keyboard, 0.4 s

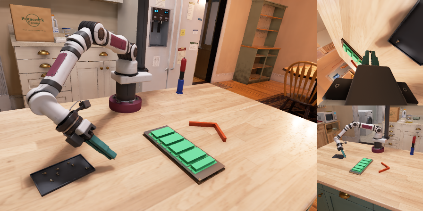R -111 385 490, 69 71 12, -68 58 44, 6. Camera 431, 4 39 92, 100 -9 0

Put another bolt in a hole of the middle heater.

> d53 r8 w19 k21 q35 j4 x6
